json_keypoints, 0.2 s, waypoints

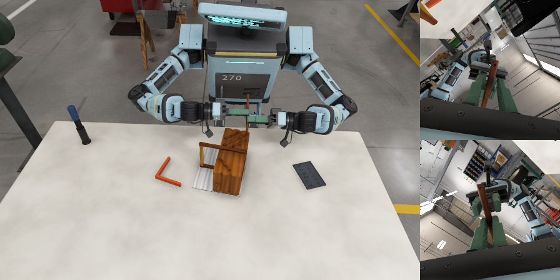R 482 -8 1154, 0 100 0, -64 0 -77, 11. L 503 10 1137, 1 -100 0, 64 0 77, 28. Base. Camera 1283 -98 1823, -70 -4 -71, -5 100 0
{"right": {"points": [482.2, -128.1, 1154.5, 491.9, -8.1, 1166.3, 472.0, -8.1, 1142.6]}, "left": {"points": [502.0, 129.9, 1137.1, 518.1, 9.9, 1155.2, 487.2, 9.8, 1118.5]}, "base": [0.0, 0.0, 0.000]}

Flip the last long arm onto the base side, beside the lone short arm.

{"right": {"points": [482.5, -133.1, 1153.4, 491.3, -13.1, 1164.2, 473.1, -13.1, 1142.6]}, "left": {"points": [501.3, 134.3, 1136.6, 517.3, 14.4, 1154.7, 486.5, 14.3, 1118.0]}, "base": [0.0, -0.1, 0.000]}
